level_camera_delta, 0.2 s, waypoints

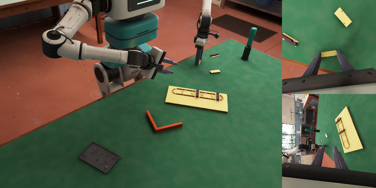R 153 642 986, 67 50 55, -39 86 -32, 32. L 373 838 1369, 0 100 0, -41 0 -91, 58. Base. Camera 854, 1 63 78, 100 -1 0

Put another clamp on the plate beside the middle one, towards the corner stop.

R500500500500500500500 L500495500500500500490
